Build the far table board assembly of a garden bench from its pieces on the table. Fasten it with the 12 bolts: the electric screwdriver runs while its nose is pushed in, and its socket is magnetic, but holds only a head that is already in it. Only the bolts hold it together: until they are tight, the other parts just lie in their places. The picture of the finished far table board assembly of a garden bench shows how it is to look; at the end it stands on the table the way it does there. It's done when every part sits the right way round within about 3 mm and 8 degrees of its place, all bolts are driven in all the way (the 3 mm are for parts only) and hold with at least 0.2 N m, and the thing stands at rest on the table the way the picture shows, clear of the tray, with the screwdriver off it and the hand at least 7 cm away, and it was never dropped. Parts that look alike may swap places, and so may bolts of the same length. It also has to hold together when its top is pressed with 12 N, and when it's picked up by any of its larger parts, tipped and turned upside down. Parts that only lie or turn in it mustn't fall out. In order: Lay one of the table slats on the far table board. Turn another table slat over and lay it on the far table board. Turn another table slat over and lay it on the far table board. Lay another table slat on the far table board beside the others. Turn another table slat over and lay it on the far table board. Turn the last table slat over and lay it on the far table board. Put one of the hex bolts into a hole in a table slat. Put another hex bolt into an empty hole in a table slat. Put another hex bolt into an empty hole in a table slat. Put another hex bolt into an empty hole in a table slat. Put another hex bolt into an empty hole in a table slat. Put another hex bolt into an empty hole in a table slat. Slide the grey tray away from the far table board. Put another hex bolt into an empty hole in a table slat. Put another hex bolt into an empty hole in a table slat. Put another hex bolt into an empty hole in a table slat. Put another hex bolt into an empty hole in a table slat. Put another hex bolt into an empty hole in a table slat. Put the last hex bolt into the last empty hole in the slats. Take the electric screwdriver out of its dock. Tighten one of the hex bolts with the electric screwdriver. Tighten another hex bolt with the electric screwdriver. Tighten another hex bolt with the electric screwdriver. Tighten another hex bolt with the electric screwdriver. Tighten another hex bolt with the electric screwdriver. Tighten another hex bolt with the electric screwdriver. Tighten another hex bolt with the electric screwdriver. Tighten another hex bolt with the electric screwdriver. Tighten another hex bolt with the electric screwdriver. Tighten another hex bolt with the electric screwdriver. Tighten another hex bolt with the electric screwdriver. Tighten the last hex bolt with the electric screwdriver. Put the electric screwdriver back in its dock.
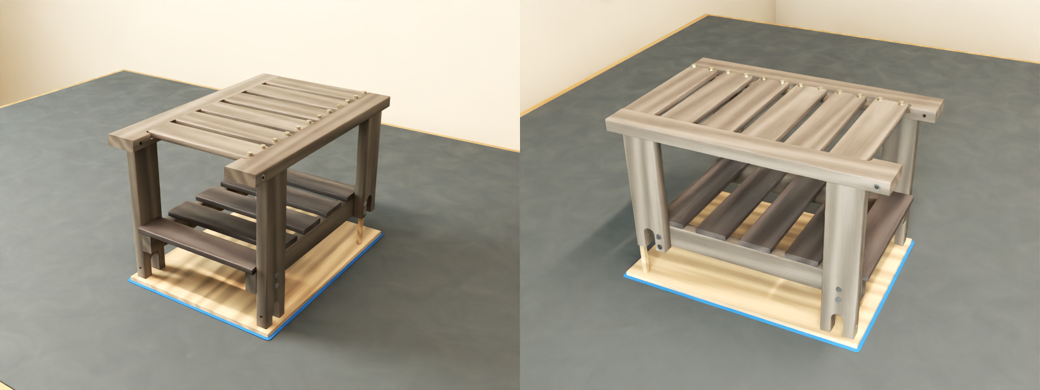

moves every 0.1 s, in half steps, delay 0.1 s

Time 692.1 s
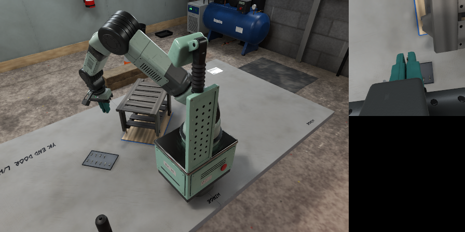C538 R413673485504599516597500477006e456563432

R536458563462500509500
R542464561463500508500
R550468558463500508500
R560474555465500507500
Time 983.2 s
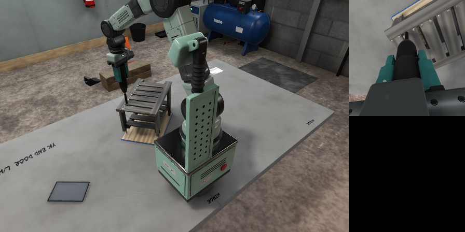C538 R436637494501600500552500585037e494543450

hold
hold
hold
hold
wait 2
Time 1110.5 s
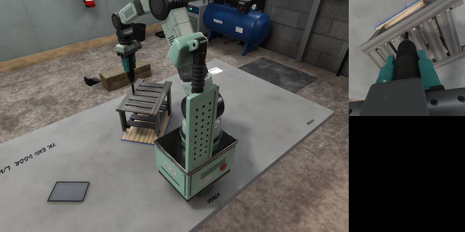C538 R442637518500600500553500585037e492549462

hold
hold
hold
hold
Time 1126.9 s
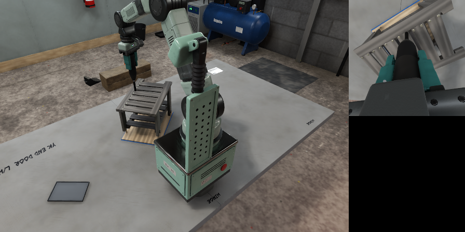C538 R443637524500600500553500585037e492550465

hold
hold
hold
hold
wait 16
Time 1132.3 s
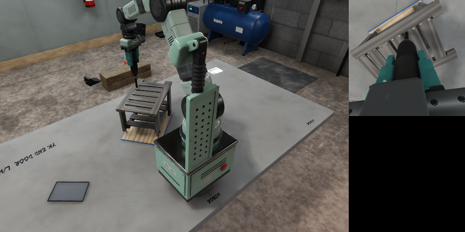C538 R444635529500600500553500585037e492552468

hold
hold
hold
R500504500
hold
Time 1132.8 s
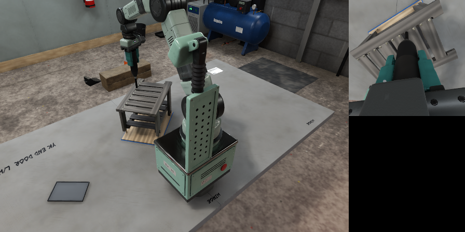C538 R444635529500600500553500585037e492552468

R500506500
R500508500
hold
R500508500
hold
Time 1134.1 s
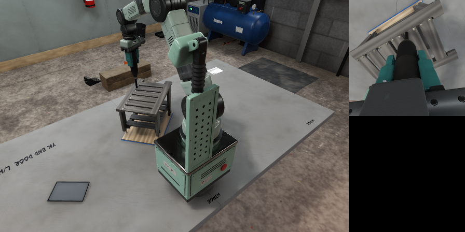C538 R444636529500600500553500585037e491552468

hold
hold
hold
hold
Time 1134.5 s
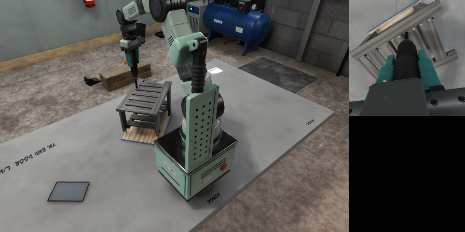C538 R444636529500600500553500585037e491552468

R500508500
hold
hold
hold
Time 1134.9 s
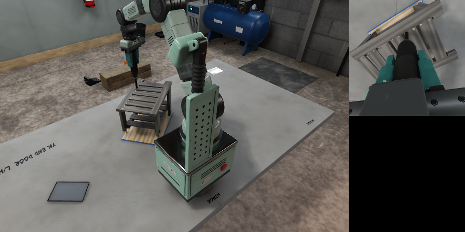C538 R444636529500600500553500585037e491552468

hold
hold
R500508500
hold
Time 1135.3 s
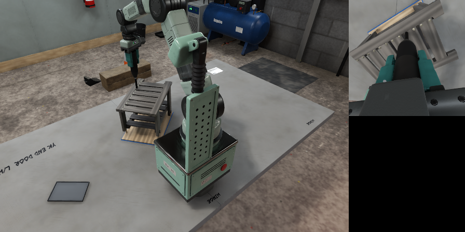C538 R444636529500600500553500585037e491552468

hold
hold
hold
hold
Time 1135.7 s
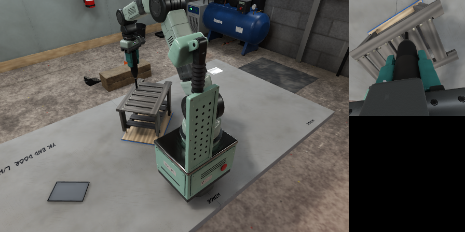C538 R444636529500600500553500585037e491553468

R500508500
hold
hold
hold
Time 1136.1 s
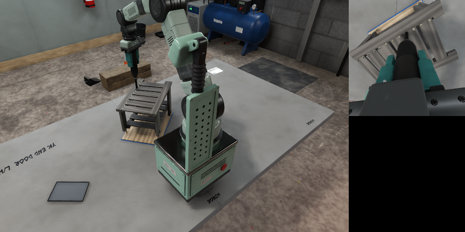C538 R444636529500600500553500585037e491553469

hold
hold
R500508500
hold
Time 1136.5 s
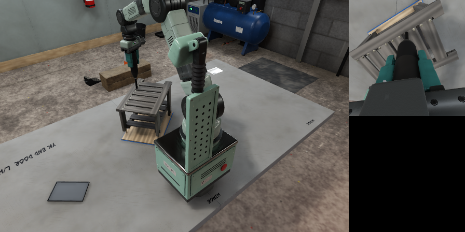C538 R444636529500600500553500585037e491553469

hold
hold
hold
hold
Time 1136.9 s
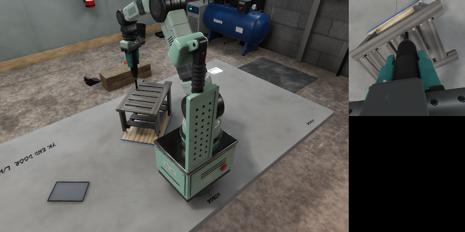C538 R444637529500600500553500585037e491553469

R500508500
hold
hold
hold
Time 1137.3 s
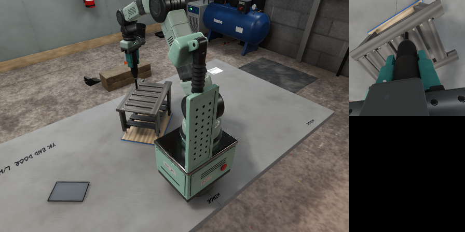C538 R444637529500600500553500585037e491553469

hold
R500508500
hold
hold
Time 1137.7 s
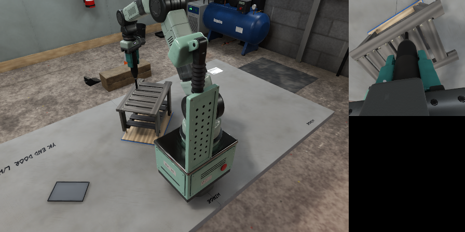C538 R444637529500600500553500585037e491553469

hold
hold
hold
hold
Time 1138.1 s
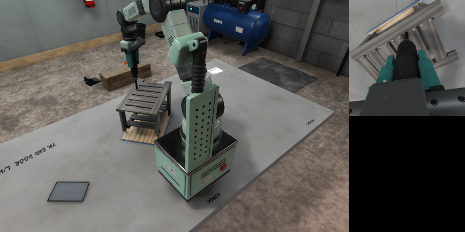C538 R444637529500600500553500585037e491553469

hold
hold
hold
hold
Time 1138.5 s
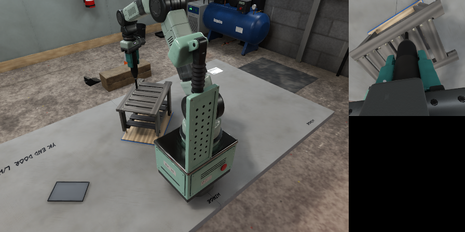C538 R444637529500600500553500585037e491553469

hold
hold
hold
hold
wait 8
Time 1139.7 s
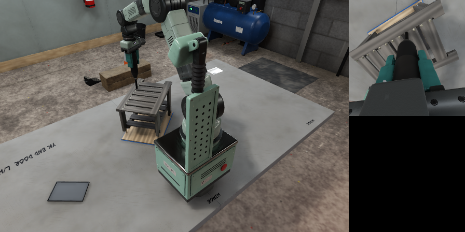C538 R444637529500600500553500585037e491553469

hold
hold
hold
hold
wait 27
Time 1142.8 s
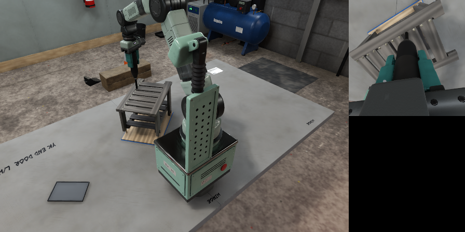C538 R444637529500600500553500585037e491553469

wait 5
R500506500
R500494500
R501482502
R501478504
R502472509
R505480519
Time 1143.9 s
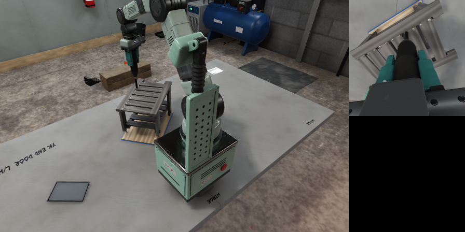C538 R445634530500600500553500585037e492552468

R506490528
R507498525
R505504516
R502504509
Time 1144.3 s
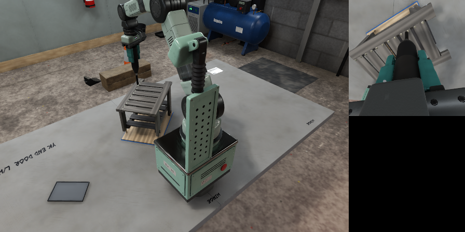C538 R446632534500600500553500585037e492554471

R500504503
R500504500
R500504500
R500502500
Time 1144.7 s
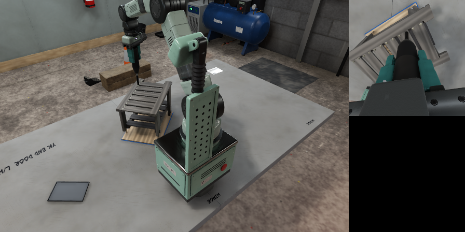C538 R446634535500600500553500585037e491554471

R500502500
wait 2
R500504500
hold
R500506500
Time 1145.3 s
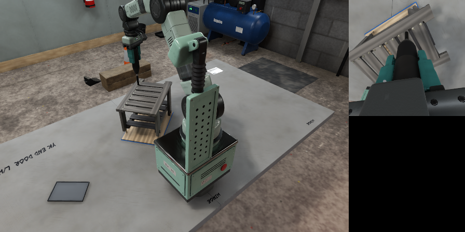C538 R446634535500600500553500585037e491554471

R500506500
R500506500
R500506500
hold
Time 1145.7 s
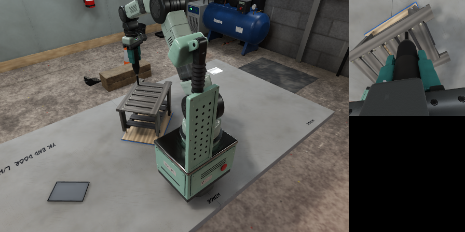C538 R446634535500600500553500585037e491555472

R500504500
hold
hold
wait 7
R500506500
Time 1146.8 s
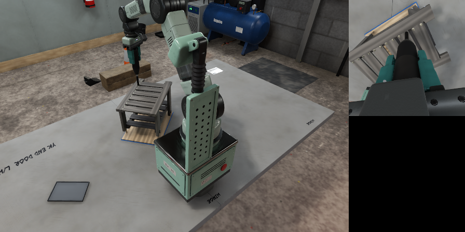C538 R446635535500600500553500585037e491555472

hold
R500508500
hold
R501508502
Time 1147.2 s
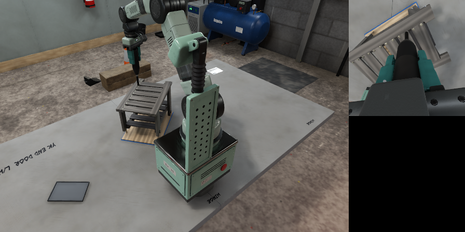C538 R446635535500600500553500585037e491555472

R501508502
hold
hold
R500508500
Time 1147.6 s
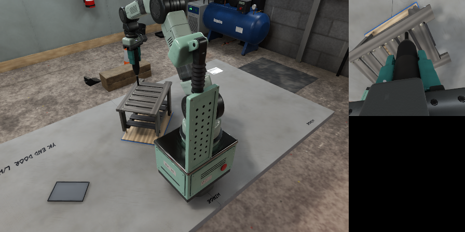C538 R446636535500600499553500585037e491555472

hold
hold
hold
hold
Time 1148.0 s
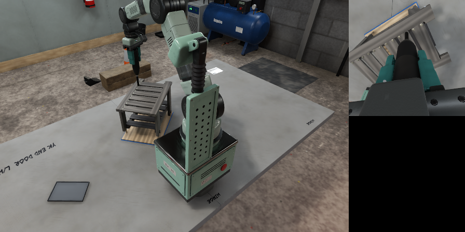C538 R446636535500600500553500585037e491555472

hold
hold
hold
R500508500
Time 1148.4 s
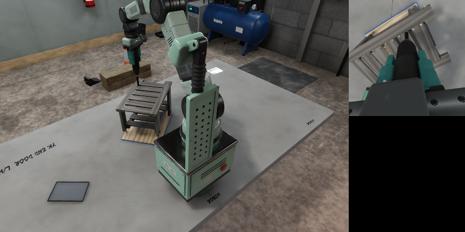C538 R446636535500600500553500585037e491555472

hold
hold
hold
hold
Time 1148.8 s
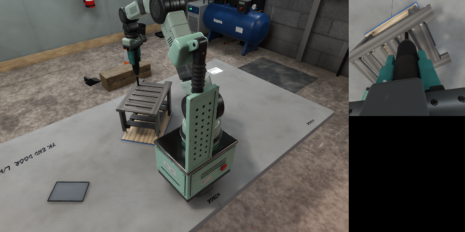C538 R446636535500600500553500585037e491555472

hold
hold
R500508500
hold
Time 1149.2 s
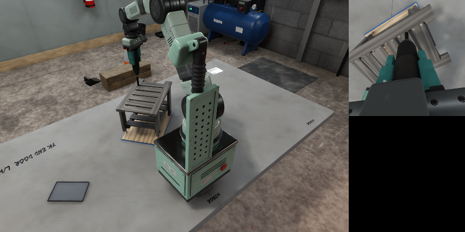C538 R446636535500600500553500585037e491555472

hold
hold
hold
R501508502
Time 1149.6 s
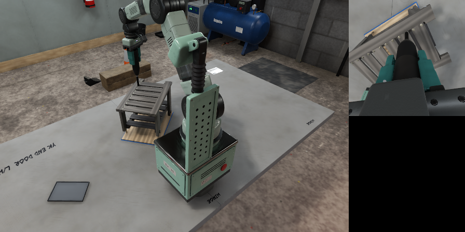C538 R446636535500600500553500585037e491555472

hold
hold
hold
R500508500
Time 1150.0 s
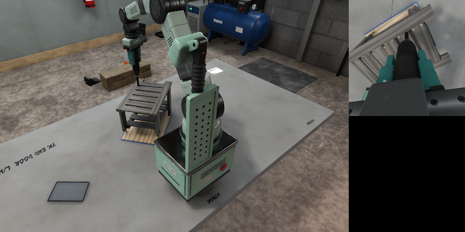C538 R446636535500600499553501585037e491555472

hold
hold
hold
hold
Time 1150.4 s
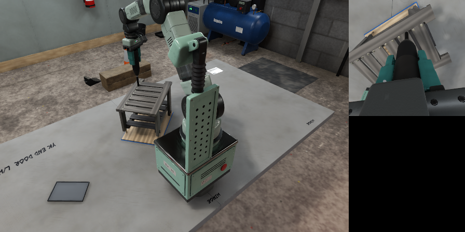C538 R446636535500600499553500585037e491555472

hold
R500508500
hold
hold
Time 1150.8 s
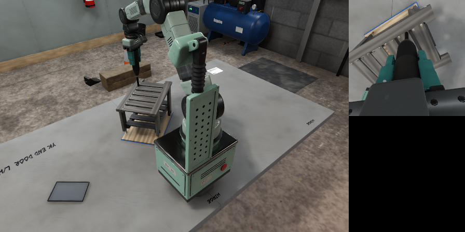C538 R446637535500600500553500585037e491555472

hold
hold
hold
R500508500
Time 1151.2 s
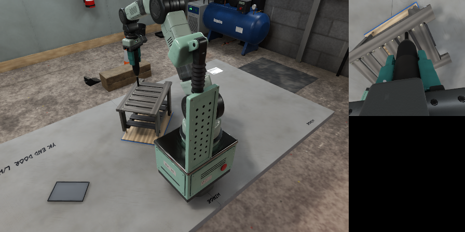C538 R446637535500600500553500585037e491555472

hold
hold
hold
R501508502
